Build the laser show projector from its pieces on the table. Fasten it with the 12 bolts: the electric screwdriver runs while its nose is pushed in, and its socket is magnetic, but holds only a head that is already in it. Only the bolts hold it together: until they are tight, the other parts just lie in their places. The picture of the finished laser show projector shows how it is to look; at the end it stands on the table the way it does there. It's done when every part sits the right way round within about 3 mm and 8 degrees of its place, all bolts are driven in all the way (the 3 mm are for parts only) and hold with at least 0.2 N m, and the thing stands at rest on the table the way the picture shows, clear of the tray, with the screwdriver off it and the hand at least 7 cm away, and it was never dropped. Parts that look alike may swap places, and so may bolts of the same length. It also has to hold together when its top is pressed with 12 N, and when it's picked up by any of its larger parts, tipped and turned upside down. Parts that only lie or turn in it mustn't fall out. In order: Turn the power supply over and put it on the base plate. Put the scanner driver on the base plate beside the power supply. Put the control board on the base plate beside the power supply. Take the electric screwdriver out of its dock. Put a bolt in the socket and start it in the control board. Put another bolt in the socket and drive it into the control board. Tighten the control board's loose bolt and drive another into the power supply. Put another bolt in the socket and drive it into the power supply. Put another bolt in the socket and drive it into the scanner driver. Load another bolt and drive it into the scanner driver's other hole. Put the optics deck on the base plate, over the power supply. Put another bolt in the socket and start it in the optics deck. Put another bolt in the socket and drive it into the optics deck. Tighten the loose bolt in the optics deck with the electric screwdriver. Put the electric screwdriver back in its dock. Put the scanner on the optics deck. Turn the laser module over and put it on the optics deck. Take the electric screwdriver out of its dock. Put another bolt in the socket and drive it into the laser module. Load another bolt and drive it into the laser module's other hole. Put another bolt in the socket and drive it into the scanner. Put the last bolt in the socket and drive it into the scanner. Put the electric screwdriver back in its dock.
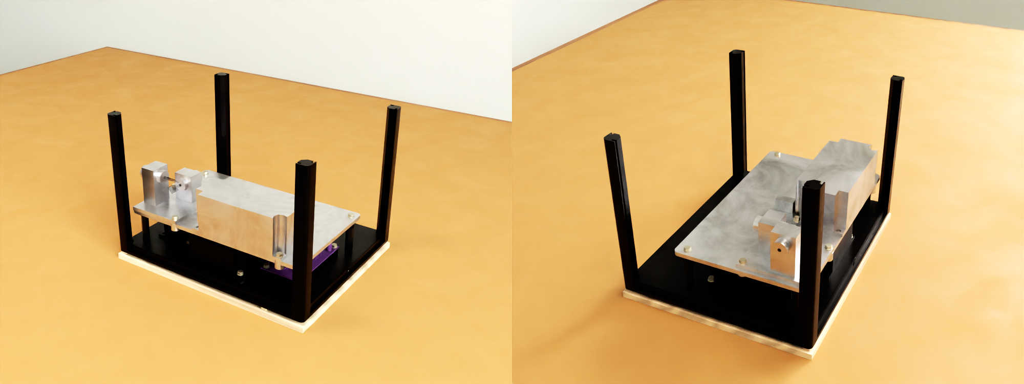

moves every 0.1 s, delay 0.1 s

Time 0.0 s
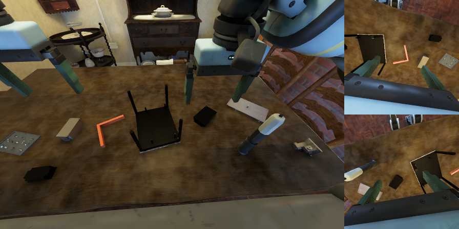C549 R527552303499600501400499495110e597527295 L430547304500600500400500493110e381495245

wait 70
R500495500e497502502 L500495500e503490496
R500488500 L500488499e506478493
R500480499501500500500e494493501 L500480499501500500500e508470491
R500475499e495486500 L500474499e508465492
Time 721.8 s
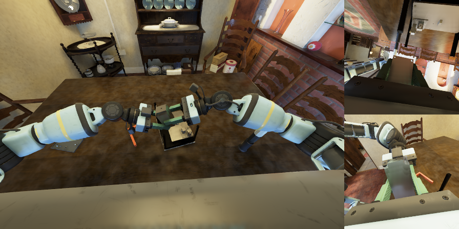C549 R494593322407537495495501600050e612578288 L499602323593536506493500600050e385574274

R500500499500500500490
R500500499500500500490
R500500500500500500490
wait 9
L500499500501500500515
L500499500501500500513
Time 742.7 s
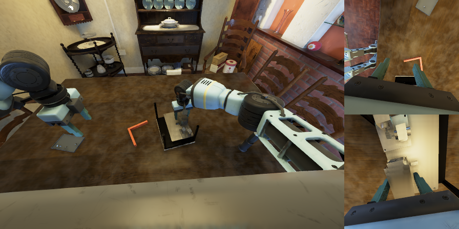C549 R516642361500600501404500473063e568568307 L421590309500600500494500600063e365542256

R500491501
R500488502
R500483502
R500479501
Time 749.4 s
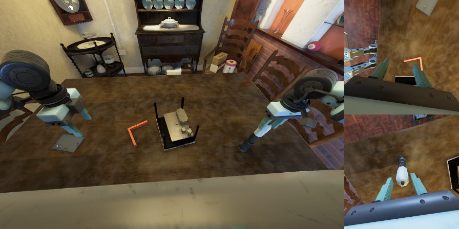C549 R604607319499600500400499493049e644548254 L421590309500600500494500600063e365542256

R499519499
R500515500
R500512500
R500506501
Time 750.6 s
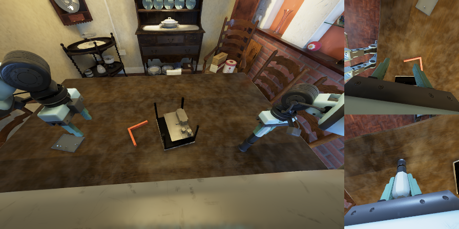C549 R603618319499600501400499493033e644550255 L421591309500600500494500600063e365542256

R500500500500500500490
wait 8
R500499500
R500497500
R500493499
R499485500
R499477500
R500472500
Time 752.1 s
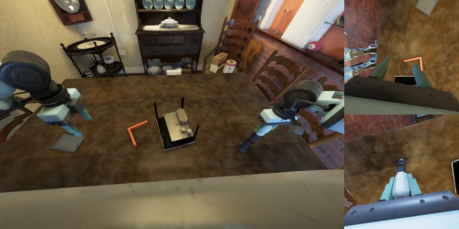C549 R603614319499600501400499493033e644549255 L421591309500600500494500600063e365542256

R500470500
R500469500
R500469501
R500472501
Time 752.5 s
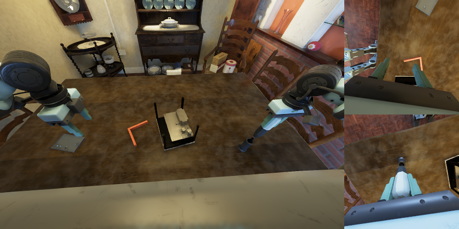C549 R603601319499600501400499493033e644547254 L421591309500600500494500600063e365542256

R500476500
R500483500
R500490500
R500495500
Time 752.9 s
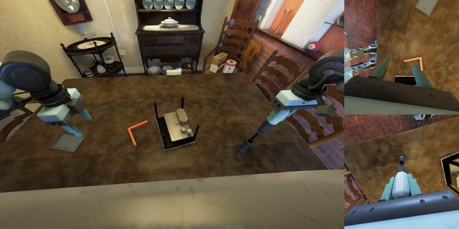C549 R603593319499600501400499493033e644545255 L421591309500600500494500600063e365542256

hold
hold
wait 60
R499497500
R499495500
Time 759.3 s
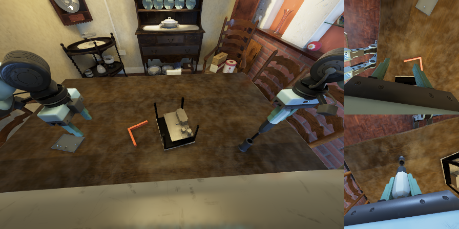C549 R603592319499600501400499493033e644545255 L421591309500600500494500600063e365542256

R499493500
R500492500
R500492500
R500492500
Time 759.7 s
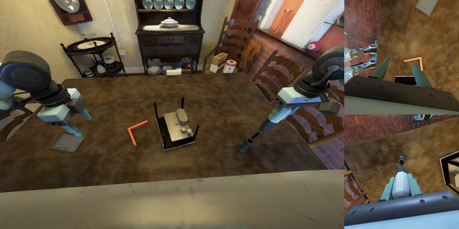C549 R603590319499600501400499493033e644545255 L421591309500600500494500600063e365542256

R500494500
R500495500
hold
hold
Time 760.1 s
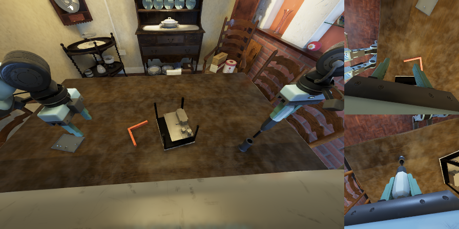C549 R603588319499600501400499493033e644544255 L421591309500600500494500600063e365542256

hold
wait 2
B502502500
B510508500
B520516500
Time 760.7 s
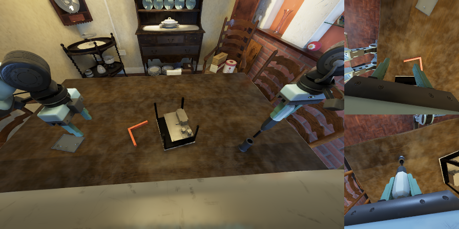C549 R603588319498600501400498493033e644545256 L421590309499600500494500600063e365542256

B528523500
B531525500
B527522500
B517514500
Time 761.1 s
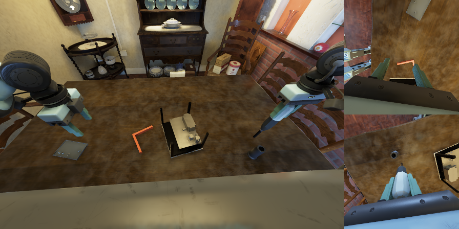C550 R603588319499600500400499493033e646544253 L421591309500600500494500600063e367542253

hold
hold
hold
hold
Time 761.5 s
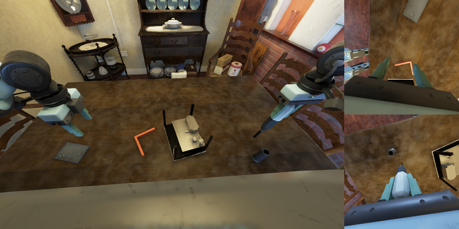C549 R603588319499600501400499493033e643544256 L421591309500600500494500600063e365542256

hold
hold
hold
hold
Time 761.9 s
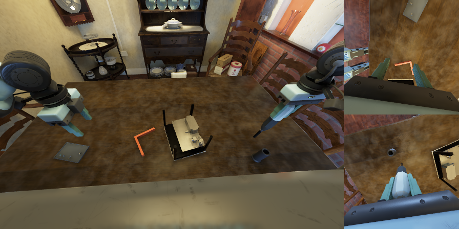C549 R603588319499600501400499493033e644544255 L421591309500600500494500600063e365542255

hold
hold
hold
hold
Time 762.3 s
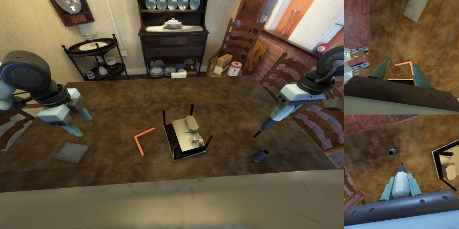C549 R603588319499600501400499493033e644544255 L421591309500600500494500600063e365542256

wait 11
L500500500500500500493
L498502500500498500500
L494505499500496500488
L489509499500492500500
L485513499500488500493
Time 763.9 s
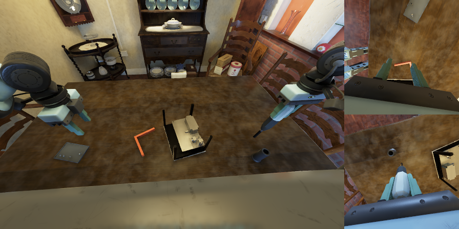C549 R603588319499600501400499493033e644544255 L420592309500600500491500600050e365543255

L479518499500483500500
L473522499500479500493
L469526500500475500500
L466529502500471500494
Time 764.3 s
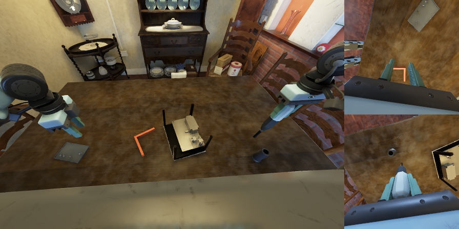C549 R603588319499600501400499493033e644544255 L411599309500600500467500594036e362545249

L463531501500469500500
L461532500501469500493
L460531499501470501500
L459531500500469501493
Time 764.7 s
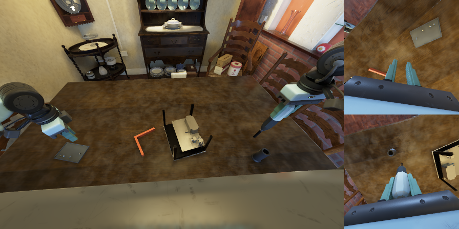C549 R603588319499600501400499493033e644544255 L395612309500600500429500570023e359549240

L459531500500469500500
L459533499500469500494
L459533500501469500500
L459532502501470500500e501503501
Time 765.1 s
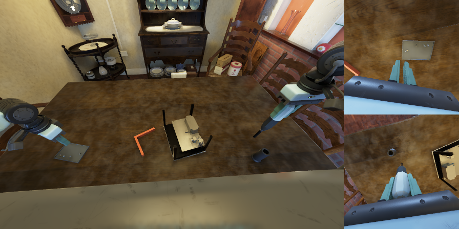C549 R603588319499600501400499493033e644544255 L377626308500600499405500530010e358552236

L459530502500470501500
L460530503500470501500
L465530501500473500500
L470525502501477500503
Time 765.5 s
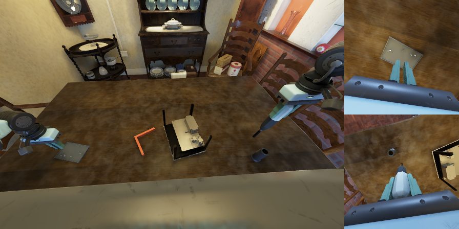C549 R603588320499600501400499493033e644545256 L359641310500600499401500484010e359555239

L476521502501482501500
L481519501500486501495
L488514500500490500500
L493509499500494500500
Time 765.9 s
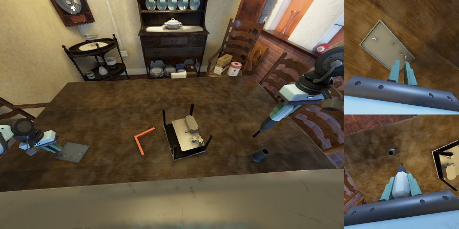C549 R603588320499600501400499493033e644545256 L348651310500600499410499457008e361559243

L497505499
hold
L500500500
hold
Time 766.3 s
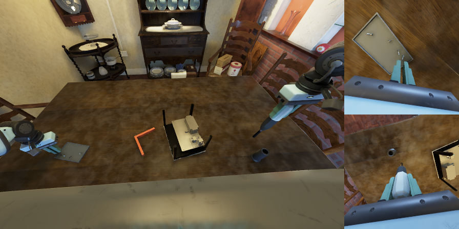C549 R603588320499600501400499493033e644545256 L346654310500600499412499452007e362561244

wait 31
L500502500
L501504500
L501505499501501500500
L500505499501502500500
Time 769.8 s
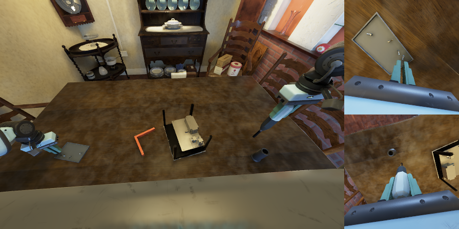C549 R603588320499600501400499493033e644545256 L347654310500600499412499452007e362561244

L499505499
L500505500500501500500
L500506500500501500500
L500506500500501500500e500499503
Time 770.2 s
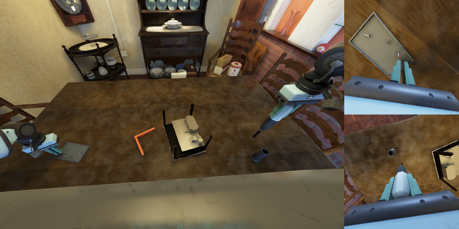C549 R603588320499600501400499493033e644545256 L347657310500600500411500454007e362562244

L501506500
L501505500
L500504500
L499506499
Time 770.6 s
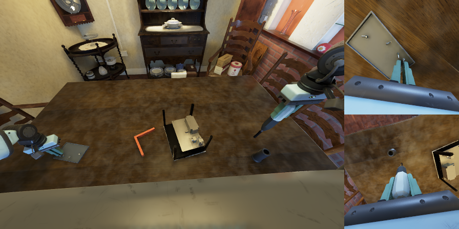C549 R603587319499600501400499493033e644544255 L347658309500600500411500455007e362561245

L499506499
L500505500
L500500500
hold
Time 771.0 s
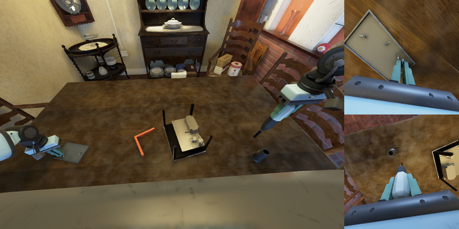C549 R603587319499600501400499493033e644544255 L346660309500600500411500454007e362562246

hold
hold
hold
hold
hold
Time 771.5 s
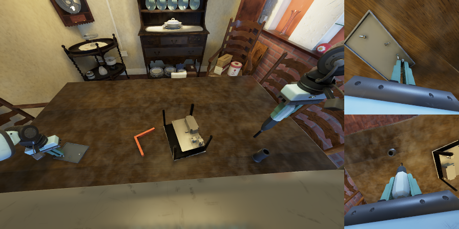C549 R603587319499600501400499493033e644544255 L347660309500600500411500455007e362562245

hold
L500501500500500500493
hold
hold
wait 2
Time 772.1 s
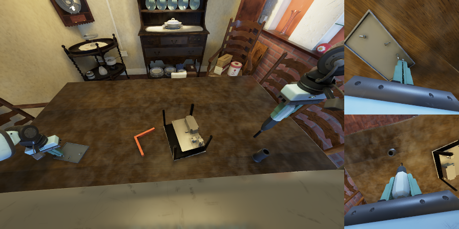C549 R603587319499600501400499493033e644544255 L347660309500600500411500454001e362562245

hold
hold
hold
hold
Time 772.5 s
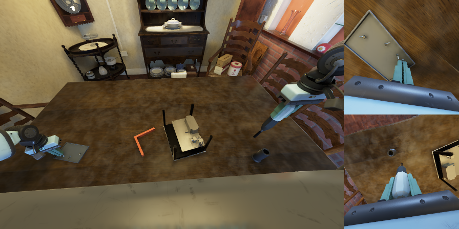C549 R603587319499600501400499493033e644544255 L347660309500600500411500455002e362562245

hold
L500499500
L499496500
L499489499
L499484499
L500485499
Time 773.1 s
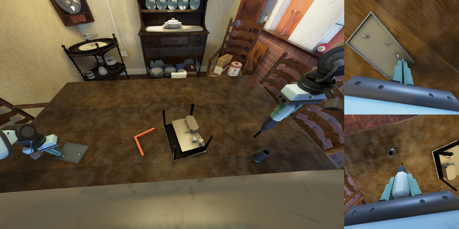C549 R603587319499600501400499493033e644544255 L347656308500600500411500455002e362561244

L500489499
L500494500
hold
hold
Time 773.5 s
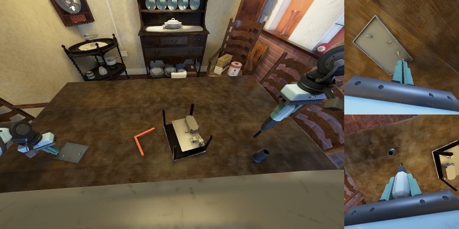C549 R603587319499600501400499493033e644544255 L347652308500600500411500455002e361559242

hold
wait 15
R498498500 L501500500
R496497500 L505499500501498498500
R490494499500500501500 L511498501501496496500
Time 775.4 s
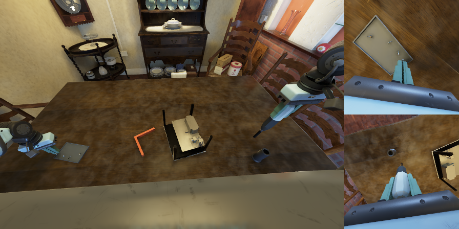C549 R603587319499600501400499493033e644544255 L347652308500600500411500454002e361559242

R484492499500500502500 L518498501500493495500
R477491499500500503500 L526498502499490493500
R472489499500500504500 L533499503499487491500
R466485499500500505500 L541499504499484488500
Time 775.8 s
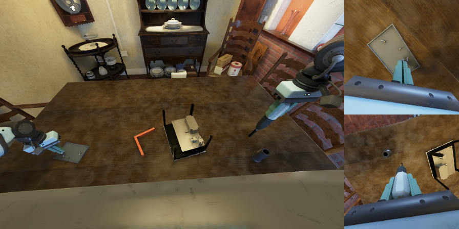C549 R595584319495600500400495493033e643544258 L356652309509600501418508443002e361559242

R461482498499500505500 L546497505498482487500
R458483498499500505500 L548496505497482486500e501500505
R457485500500500506500 L549497505496482485500
R458485501500500506500e487492522 L549497504495482485500
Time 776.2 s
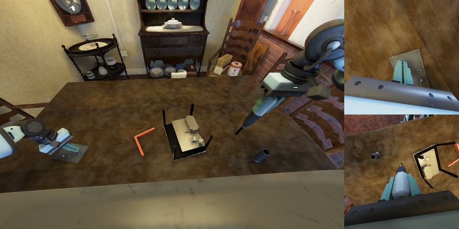C549 R578577318488599500401488493033e639543267 L377650311528596502438519424002e361559242

R460484500500500506500 L550498503493482485500
R460483499500500505500 L550497503493482485500
R459482500499500506500 L550494503492483486500
R459483501499500506500 L549494503491483486500
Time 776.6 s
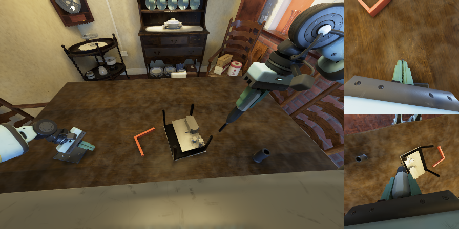C549 R560571318480598499402480493033e632539276 L399649312547588503466521408002e362561244

R459485501500500506500 L549495503490484485500e505505509
R458488501500501505500 L548496503490485486500
R457493500500500505500 L545496504491487487500
R458500500499500506500e479498518 L538498502492489489500
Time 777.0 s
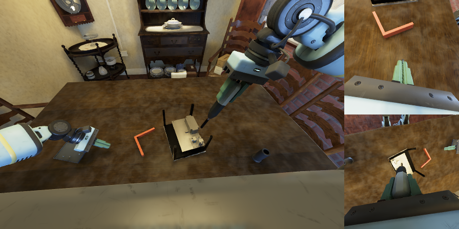C549 R541565318472596499404472494033e623537287 L420647314564577503492511401002e364564248

R460505500499500506500 L531497502493492491500
R461509499500500506500 L523497501495494494500
R460515499500500506500 L515499500496496496500
R458518499500500506500 L509498501
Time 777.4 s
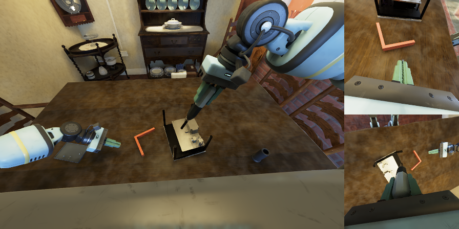C549 R523569318464593498407464494033e614538295 L432646315572569504505501400002e366568252

R458520501500500506500e477510515
R458520501499500506500 L500500500500500500500
R458519502499500505500
R457519502500500506500
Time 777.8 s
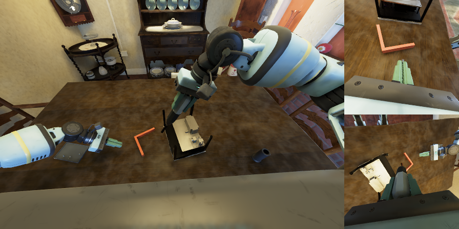C549 R505578318456590497410456495033e603543301 L434646315573568504506500400002e367568252

R458520501500501506500
R460521499500501506500
R460519499500500506500
R460518498500500506500e472512507
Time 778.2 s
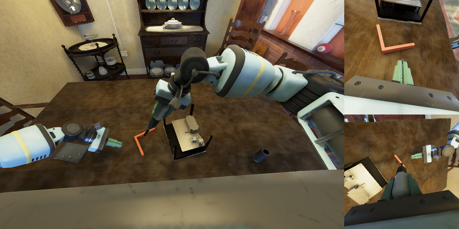C549 R486587318449586497414449495032e590550307 L434646315573568504506500400002e367568252

R462519499500500505500
R467519499500500504500
R472517500500500504500
R478515501
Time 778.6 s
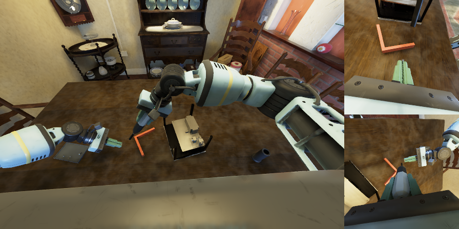C549 R471596318444583496417444496033e578555309 L434646315573568504506500400002e367568252

R485512501500500502500
R491508500
R495506500
R498503500
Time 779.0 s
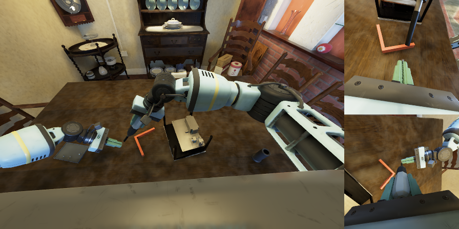C549 R464601318442581496419442496033e572560309 L434646315573568504506500400002e367568252

hold
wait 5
R500499500500500501500
hold
hold
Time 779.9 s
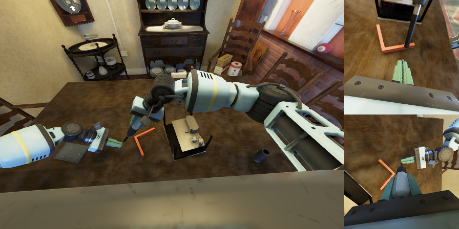C549 R464602318442581496419442496033e572560309 L434646315573568504506500400002e367568252

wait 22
R499500500
R497503499
R494508498
R492510497
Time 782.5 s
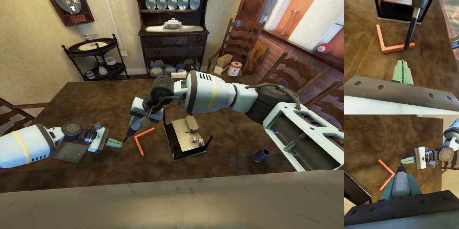C549 R463603318442581496419442496033e571561309 L434646315573568504506500400002e367568252

R492510498
R494507500
R496505500 L500499500
R496504499
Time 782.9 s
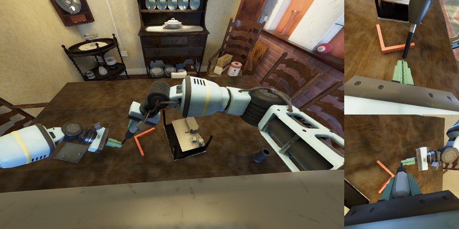C549 R460607317442581496419442496033e568563309 L434646315573568504506500400002e367568252

R496504499
R497503499
R497503500
R497504500
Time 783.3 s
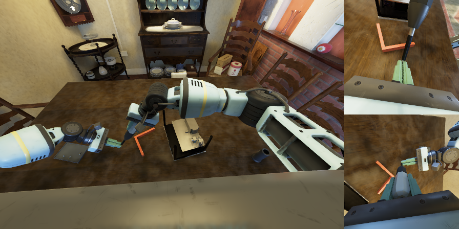C549 R459609317442581496419442496033e566564308 L433646315572569504506500400002e367568252

R497504500
R498504499
R498504499
hold
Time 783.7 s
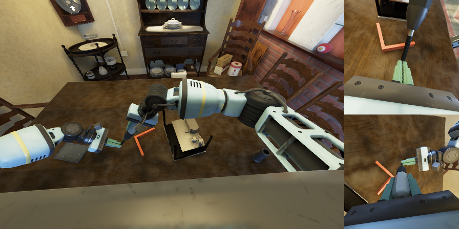C549 R458610317442581496419442496033e566564308 L433646315572569504506500400001e367568252

hold
hold
R500500499
R501498499
